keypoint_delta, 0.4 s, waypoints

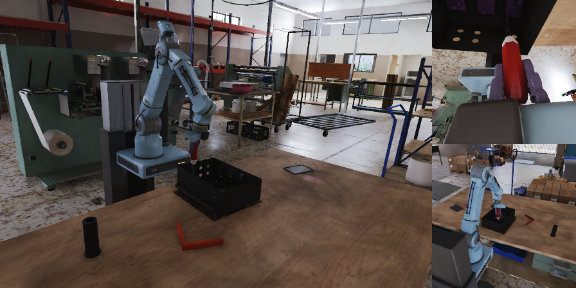R -75 362 1164, -18 98 11, -51 0 -86, 27. Base. Camera 559, 1 28 96, 100 -4 0

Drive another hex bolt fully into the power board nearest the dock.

R500502500487500477513500523 B500500500
